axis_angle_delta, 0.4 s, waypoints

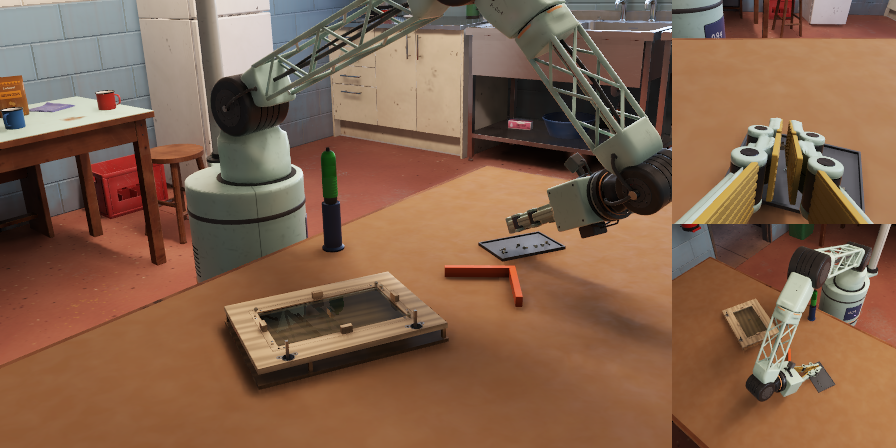R 471 -490 63, -17 86 -47, 98 18 -3, 6. Base. Camera -254 -1656 574, 26 90 -35, 95 -30 -5

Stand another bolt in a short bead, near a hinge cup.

position: -12.7 -8.5 3.3; rotation: -0.99 0.01 -0.13 25.4; gripper: 0.0
base: 0.0 0.0 0.0
